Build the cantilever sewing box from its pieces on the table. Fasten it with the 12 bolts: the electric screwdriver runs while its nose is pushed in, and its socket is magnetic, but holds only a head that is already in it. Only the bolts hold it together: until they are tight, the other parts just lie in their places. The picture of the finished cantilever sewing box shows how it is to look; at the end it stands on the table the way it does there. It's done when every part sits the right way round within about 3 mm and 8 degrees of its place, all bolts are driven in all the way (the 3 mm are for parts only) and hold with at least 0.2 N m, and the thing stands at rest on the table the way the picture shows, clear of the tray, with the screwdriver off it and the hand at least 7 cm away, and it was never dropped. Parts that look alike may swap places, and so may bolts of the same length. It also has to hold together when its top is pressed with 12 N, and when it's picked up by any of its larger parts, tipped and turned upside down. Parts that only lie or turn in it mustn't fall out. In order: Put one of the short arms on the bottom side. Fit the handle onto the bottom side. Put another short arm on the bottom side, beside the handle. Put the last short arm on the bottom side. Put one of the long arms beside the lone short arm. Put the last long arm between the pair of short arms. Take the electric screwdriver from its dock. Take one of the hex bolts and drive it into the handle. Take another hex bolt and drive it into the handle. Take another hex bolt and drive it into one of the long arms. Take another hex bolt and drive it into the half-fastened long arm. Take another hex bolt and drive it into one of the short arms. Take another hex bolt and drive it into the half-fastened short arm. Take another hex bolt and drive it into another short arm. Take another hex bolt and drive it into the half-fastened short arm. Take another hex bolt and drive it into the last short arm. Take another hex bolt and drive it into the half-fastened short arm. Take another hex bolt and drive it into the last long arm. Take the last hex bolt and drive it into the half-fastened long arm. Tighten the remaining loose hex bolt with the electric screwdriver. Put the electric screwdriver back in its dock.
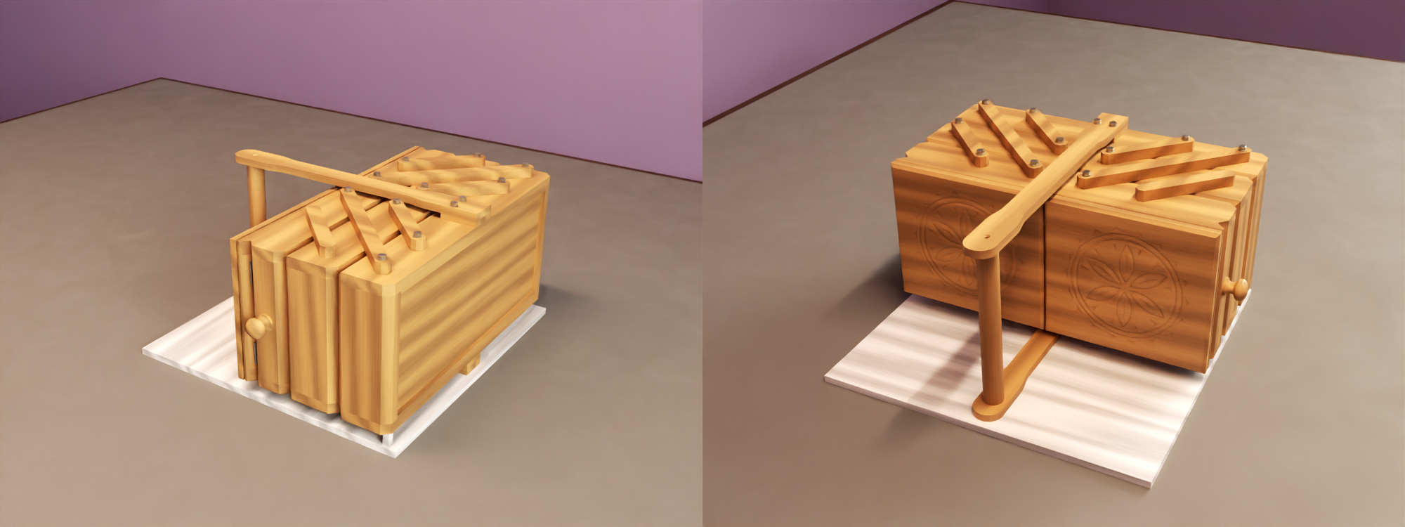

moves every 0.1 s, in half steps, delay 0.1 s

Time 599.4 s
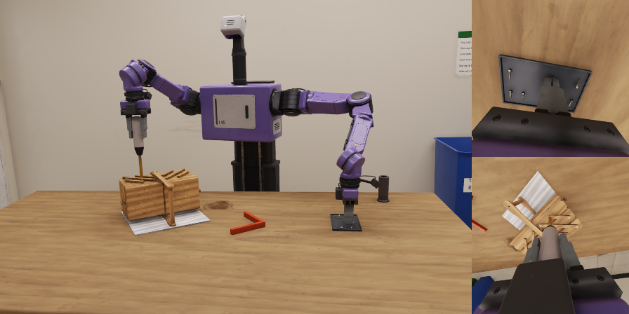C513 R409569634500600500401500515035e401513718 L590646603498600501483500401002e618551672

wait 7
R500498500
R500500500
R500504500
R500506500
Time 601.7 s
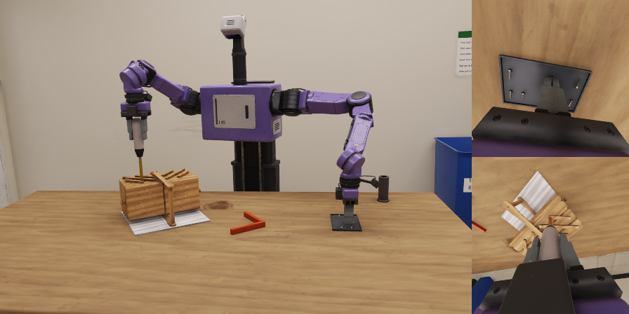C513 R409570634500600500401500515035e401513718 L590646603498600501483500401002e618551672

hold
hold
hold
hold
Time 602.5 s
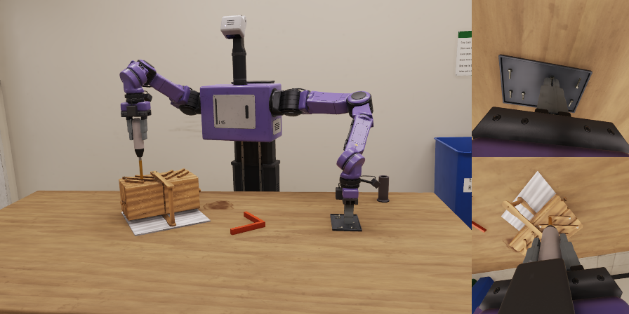C513 R409570634500600500401500515035e401513718 L590646603498600501483500401002e618551672

R500504500
R499508502
R499510502
hold
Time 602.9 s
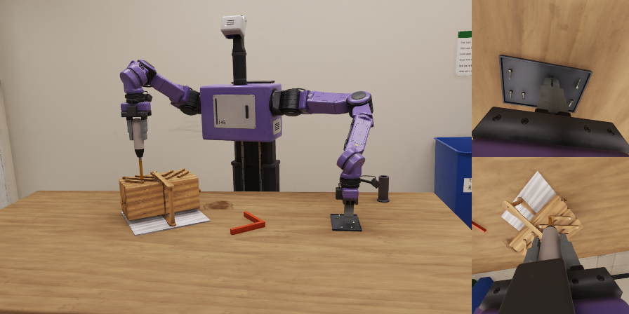C513 R409571634500600500401500515035e401513718 L590646603498600501483500401002e618551672

R498508499
hold
hold
hold
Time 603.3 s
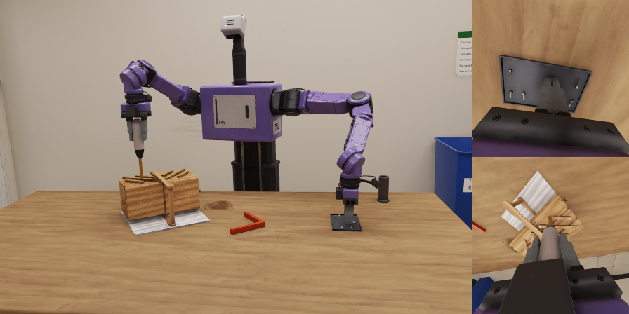C513 R409571634500600500401500515035e401513718 L590646603498600501483500401002e618551672

hold
hold
hold
hold
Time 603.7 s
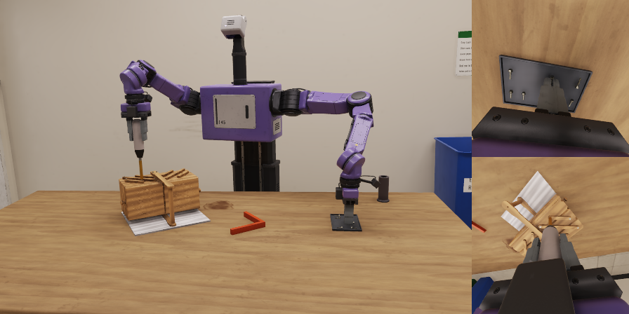C513 R409571634500600500401500515035e401513718 L590646603498600501483500401002e618551672

hold
hold
hold
hold
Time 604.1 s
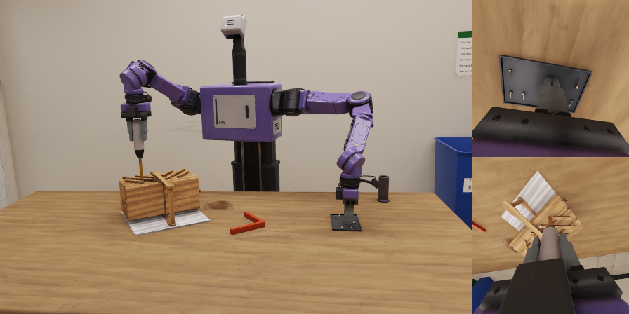C513 R409571634500600500401500515035e401513718 L590646603498600501483500401002e618551672

hold
hold
hold
hold
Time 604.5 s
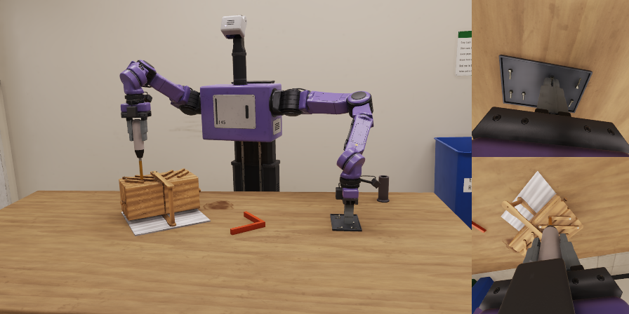C513 R409571634500600500401500515035e401513718 L590646603498600501483500401002e618551672

hold
hold
hold
hold
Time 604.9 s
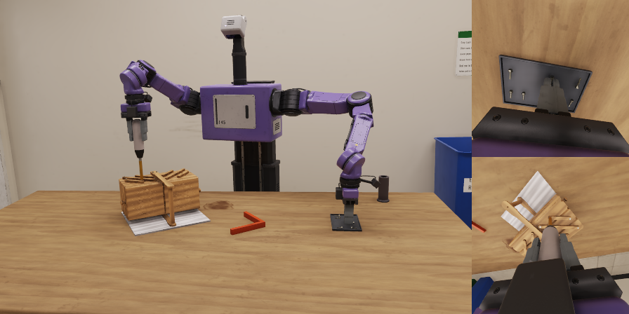C513 R409571634500600500401500515035e401513718 L590646603498600501483500401002e618551672

hold
hold
L498498499
R499506502 L497486501
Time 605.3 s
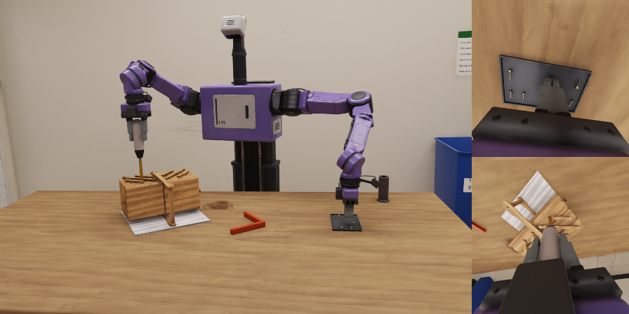C513 R409571634500600500401500515035e401513718 L590646603498600501483500401002e618551672

R499508502 L492472502503496499500
L475458509510488494500
L453452515517478489500
R498508499 L428456522528466481500
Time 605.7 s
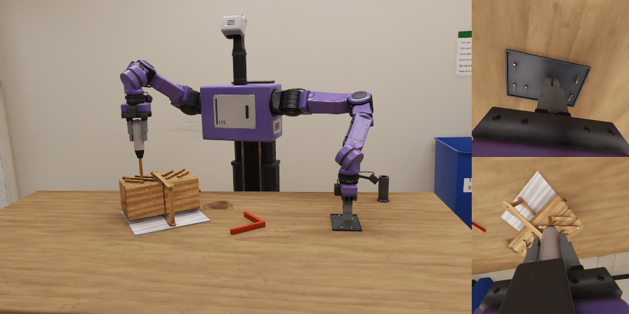C513 R409572634500600499401500515035e400513718 L587640604500600504488504401002e618550671

L409462528535458478500e437462424
L396466532541452475500
R498508499 L389468535542450473500
L388468534542448473500e393466416
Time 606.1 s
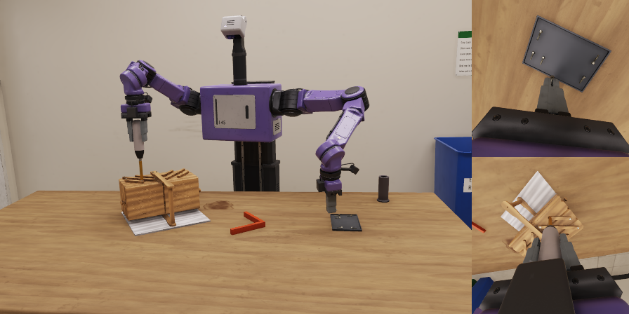C513 R409572634500600500401500515035e401514718 L572634609509596525514524404002e606544659

L387466536542448473500
L387466536543448476500
L384464532543448476500
L382464531543448476500
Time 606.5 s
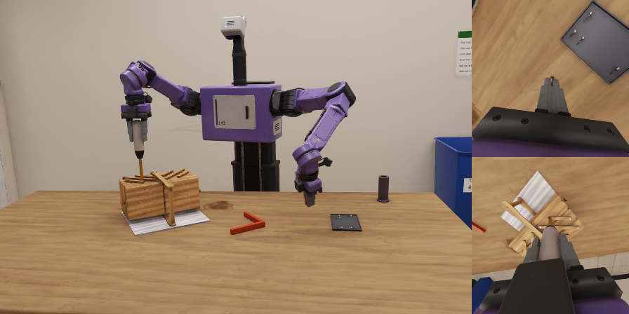C513 R409572634500600500401500515035e401514718 L555629614511586550545540420002e589540647

L382464531541448475500e390506460
R500508500 L381462530541448475500
L381462530541448475500
L379462529541448475500
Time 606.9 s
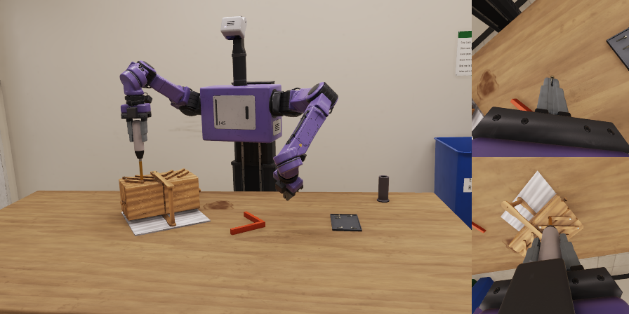C513 R409572634500600500401500515035e401514718 L536623619505571570571547447002e571541642

L379464529543448476500
L377464529543448476500
L378464527543448476500e439538494
Re492504498 L378464527541448475500
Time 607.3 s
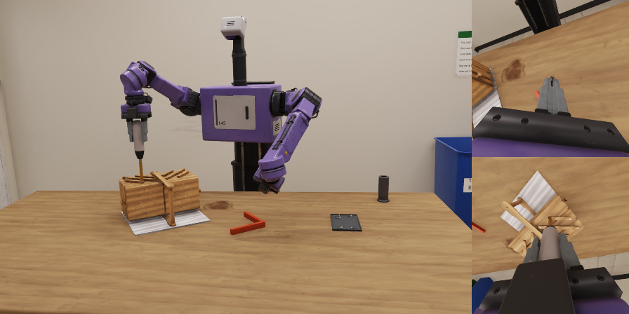C513 R409572634500600500401500515035e401514718 L516617624492553584588544481002e558546640

L379464525541448475500
L378464522543446476500
R498506499 L377462521543446476500
L377462521543446476500
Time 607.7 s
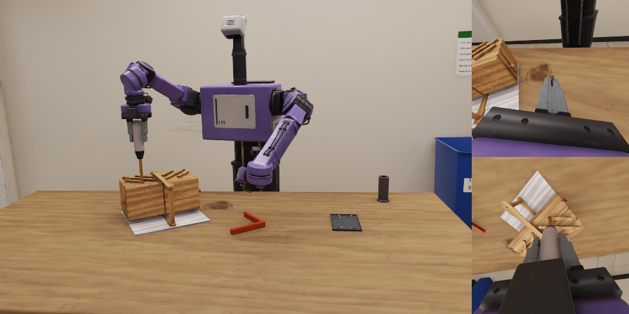C513 R409572634500600500401500515035e400514718 L497611628473536589594532516002e552551640

L378462520543448476500
L377464517541448475500
R500508500 L385468514539450475500
L405474512532458479500
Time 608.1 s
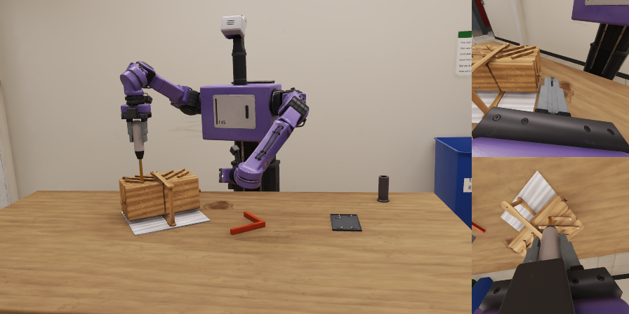C513 R409572634500600500401500515035e400515718 L480606631455522586589514543002e549551640

L432482508524468486500
L460490503
L481496501506490497500
hold
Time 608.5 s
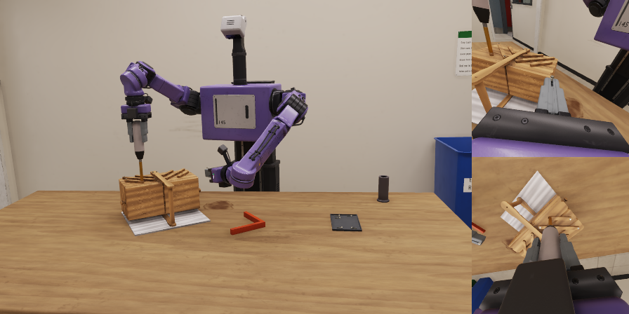C513 R409573634500600500401500515035e400515718 L469603632442515580581501558002e548549640

L498500499
hold
hold
hold
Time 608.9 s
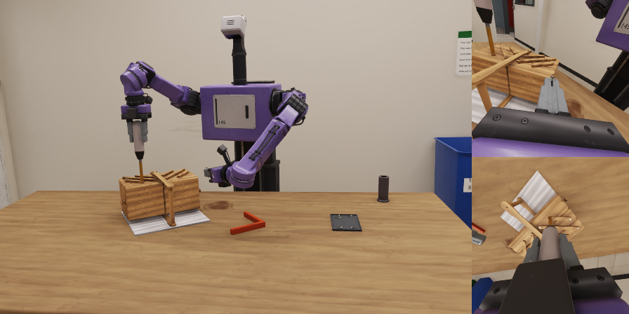C513 R409573634500600500401500515035e400515718 L469603632442515580581500559002e548549640

hold
R500508500
hold
hold
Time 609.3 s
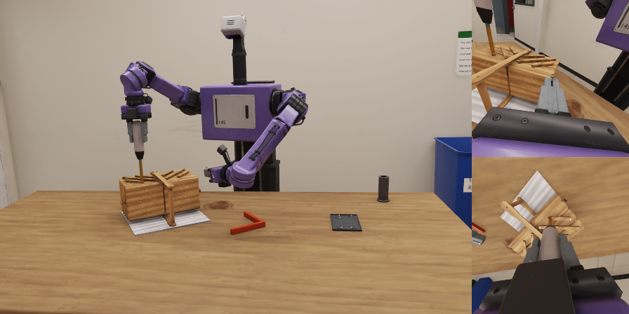C513 R409573634500600500401500515035e400515718 L469603632442515580581500559002e548549640

hold
hold
hold
hold
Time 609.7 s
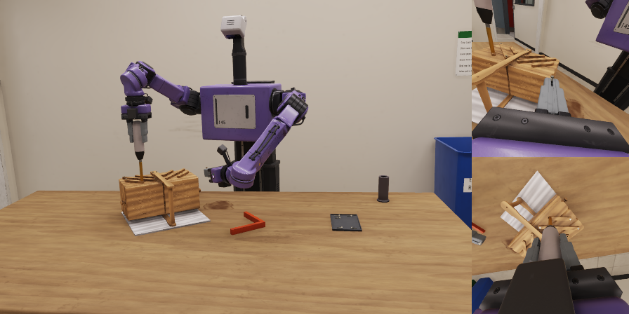C513 R409573634500600500401500515035e400515718 L469603632442515580581500559002e548549640

hold
hold
hold
hold
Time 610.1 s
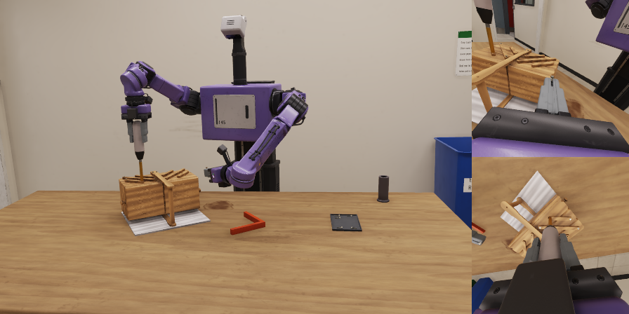C513 R409573634500600500401500515035e400515718 L469603632442515580581500559002e548549640

hold
hold
hold
hold
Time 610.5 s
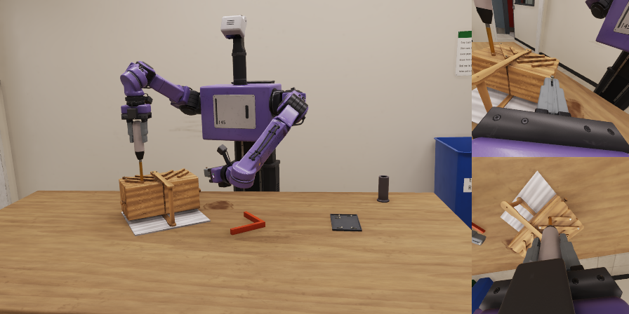C513 R409573634500600500401500515035e400515718 L469603632442515580581500559002e548549640

hold
hold
hold
hold
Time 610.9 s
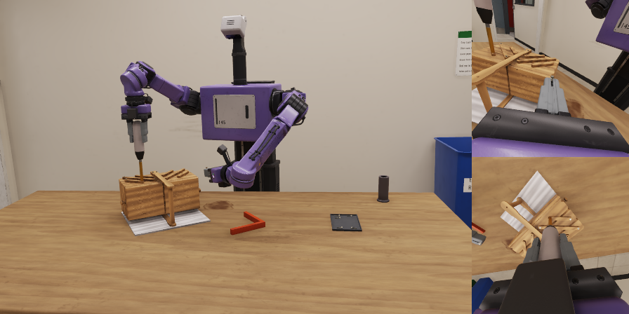C513 R409573634500600500401500515035e400515718 L469603632442515580581500559002e548549640

hold
R498496499
R498482499
R489474503
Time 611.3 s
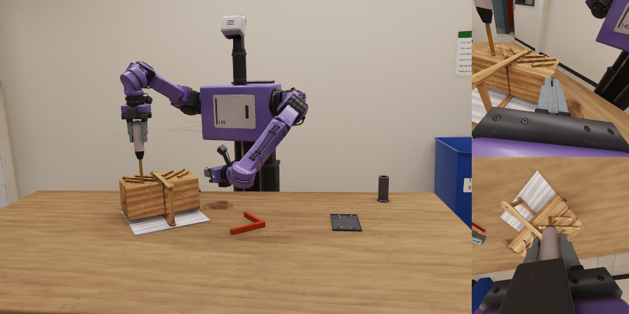C513 R409572634500600500401500515035e400514718 L469603632442515580581500559002e548549640

R477472508
R449466518
R423468528
R417476530
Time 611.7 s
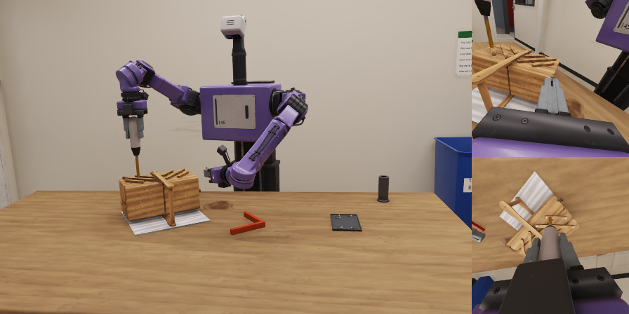C513 R403568636500600500401500515035e398513721 L469603632442515580581500559002e548549640

R429484525
R455492516
hold
hold
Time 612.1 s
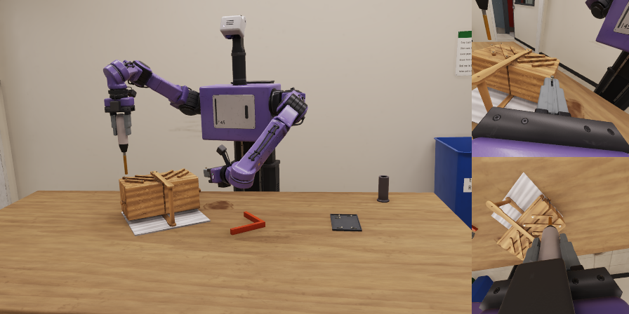C513 R393566639501600500401501515035e396514724 L468603632442515580581500559002e548549640

hold
hold
hold
hold
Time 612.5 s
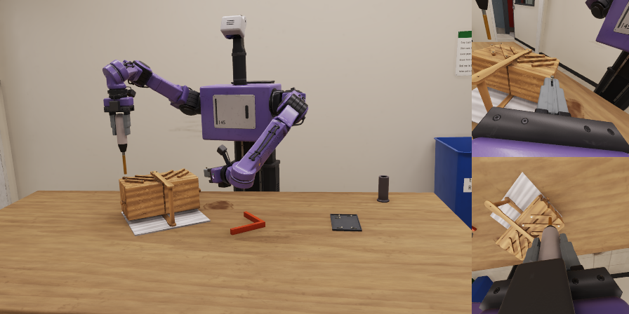C513 R393566639500600500401500515035e396513724 L469603632442515580581500559002e548549640

hold
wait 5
R503498504
R502502508e492506507
R502506508
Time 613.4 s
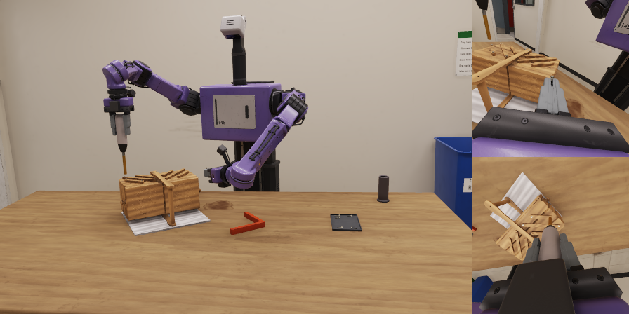C513 R393566640500600500401500515035e395514724 L469603632442515580581500559002e548549640

R502510505
R501512503
R502514501
R502512501
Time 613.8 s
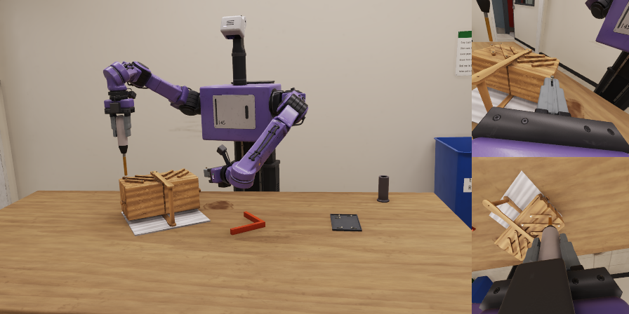C513 R393568640500600500401500515035e394515725 L469603632442515580581500559002e548549640

R502512501
R499508502
hold
hold
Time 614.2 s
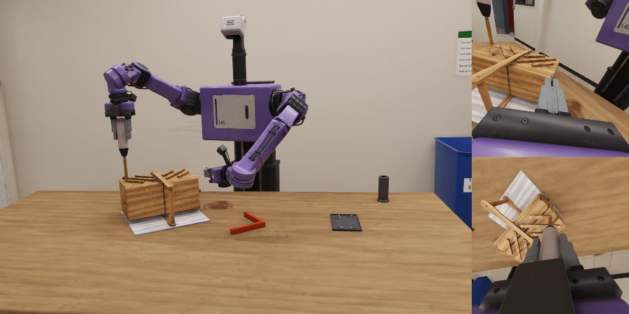C513 R393571640500600500401500515035e394515725 L469603632442515580581500559002e548549640

R502498501
hold
hold
hold
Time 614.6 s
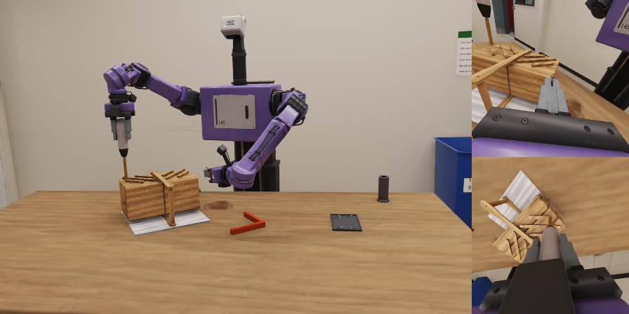C513 R393571640500600500401500515035e394515725 L469603632442515580581500559002e548549640

hold
hold
R502500501
R502500501
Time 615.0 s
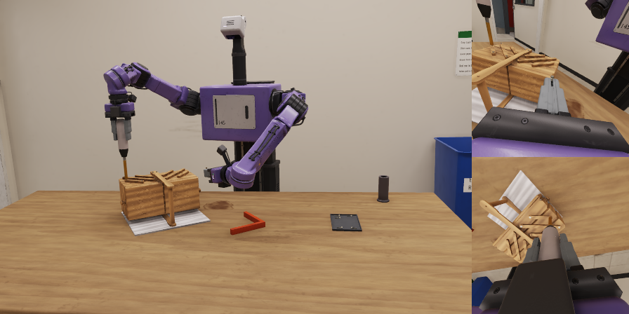C513 R393571640500600500401500515035e394515725 L469603632442515580581500559002e548549640

R502506501
R501510503
R502512501
hold
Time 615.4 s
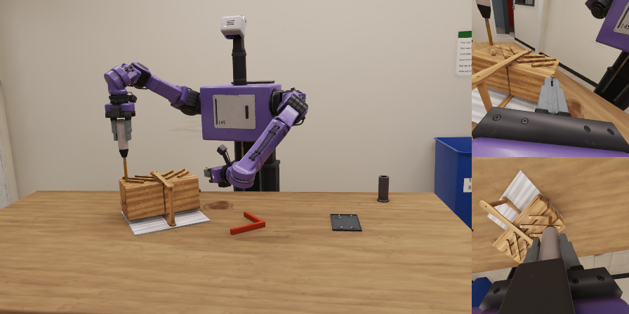C513 R393572640500600500401500515035e394515725 L469603632442515580581500559002e548549640

R500510500
hold
hold
hold
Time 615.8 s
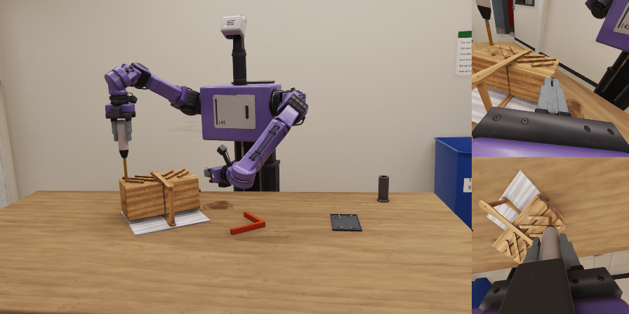C513 R393572640500600500401500515035e394516725 L469603632442515580581500559002e548549640

hold
hold
hold
R500508500
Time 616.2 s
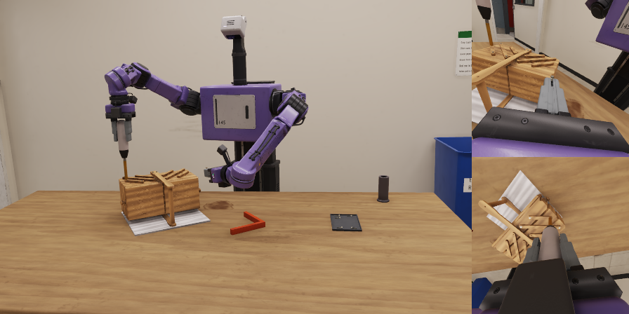C513 R393572640500600500401500515035e394516725 L469603632442515580581500559002e548549640

hold
hold
R498508499
hold
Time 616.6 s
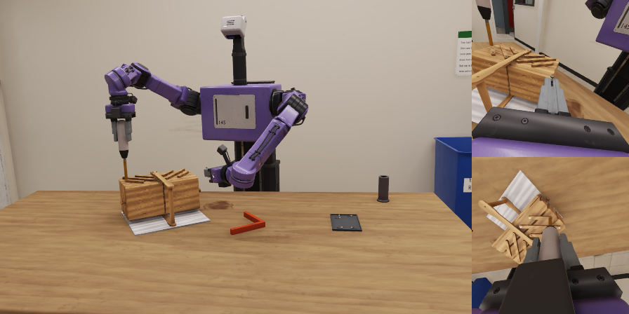C513 R393572640500600500401500515035e394516725 L469603632442515580581500559002e548549640

hold
R500508500
hold
hold
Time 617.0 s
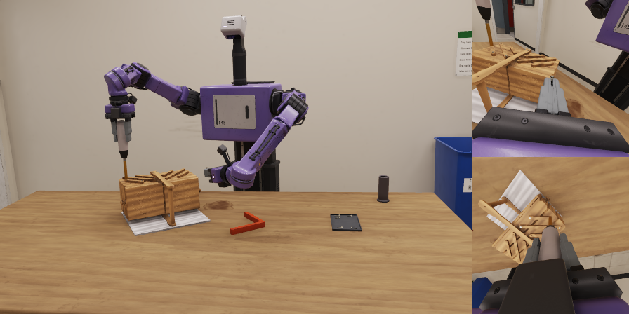C513 R393572640500600500401500515035e394516725 L469603632442515580581500559002e548549640

hold
R500508500
hold
hold
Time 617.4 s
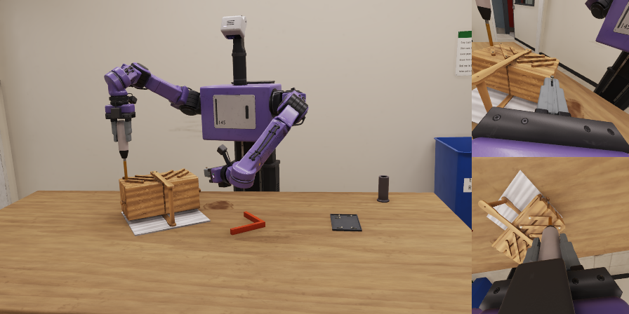C513 R393572640500600500401500515035e394516725 L469603632442515580581500559002e548549640

hold
hold
R500508500
hold
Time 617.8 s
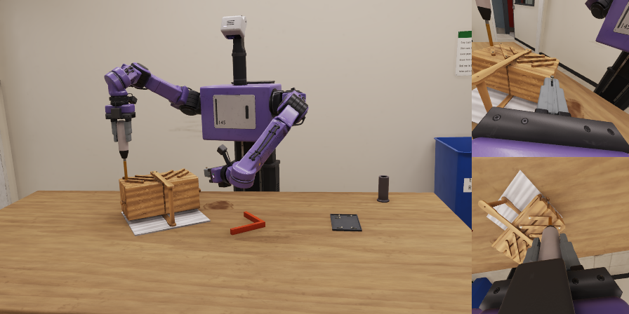C513 R393573640500600500401500515035e394516725 L469603632442515580581500559002e548549640

hold
R500508500
hold
hold
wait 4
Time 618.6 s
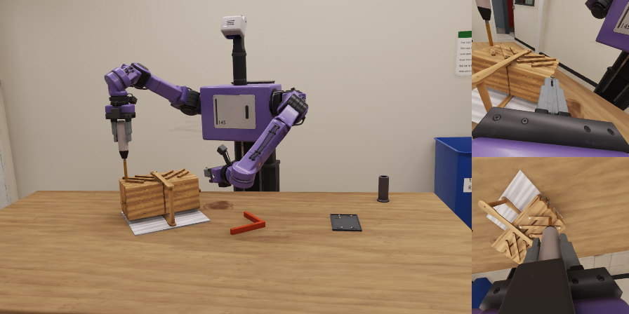C513 R393573640500600500401500515035e393516725 L469603632442515580581500559002e548549640

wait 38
R500502500
R500488500
R500474500
R500466500
R504444500
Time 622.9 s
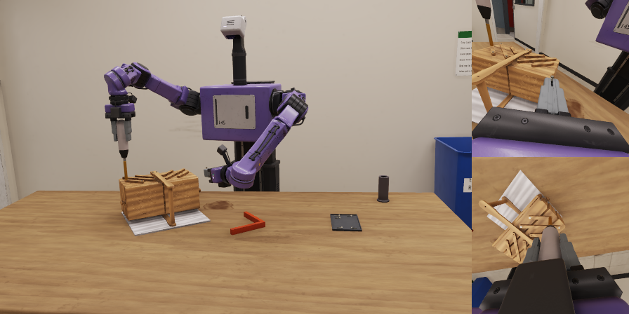C513 R393572640500600500401500515035e394515725 L469603632442515580581500559002e548549640

R515420501e517476498
R533410498
R558422493
R588444489
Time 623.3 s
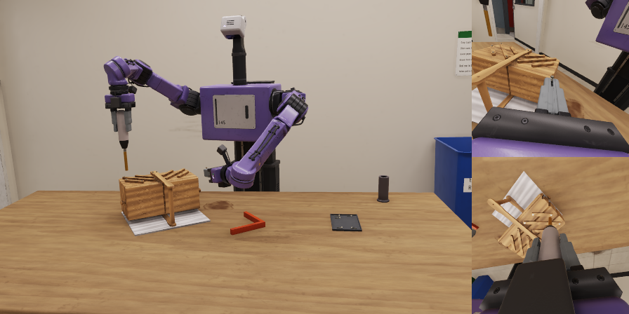C513 R395561640500600500401500515035e396512724 L469603632442515580581500559002e548549640

R612470486
R627484485e544478478
R634494484
R635496483
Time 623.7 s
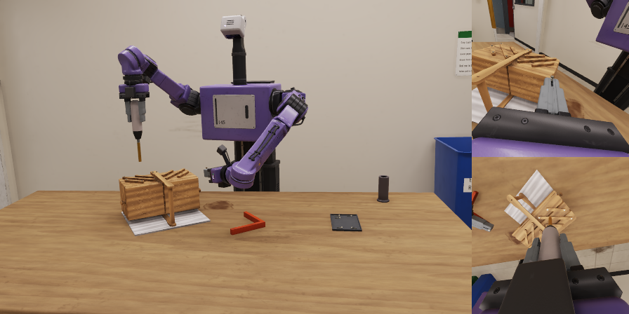C513 R413555638500600500401500515035e405506721 L469603632442515580581500559002e548549640

R635496483
R637498484e559488466
R637498486
R637498486
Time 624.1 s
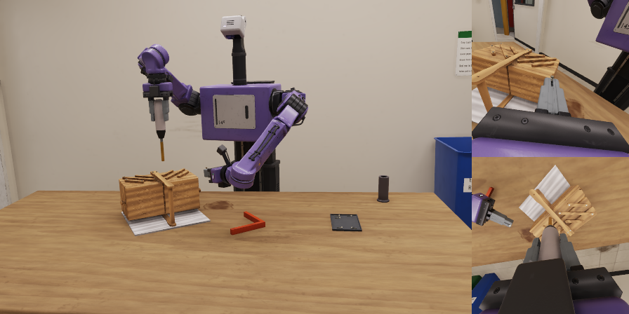C513 R435554635500600500401500515035e415504715 L469603632442515580581500559002e548549640

R638498485
R634498484e577502463
R627502485
R605506487
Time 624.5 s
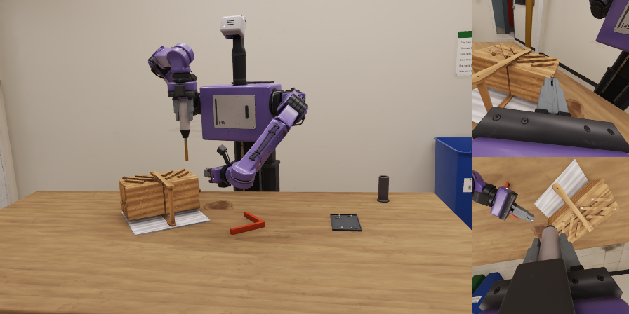C513 R454554632500600500401500515035e424503711 L469603632442515580581500559002e548549640

R573510492
R541510495
hold
hold
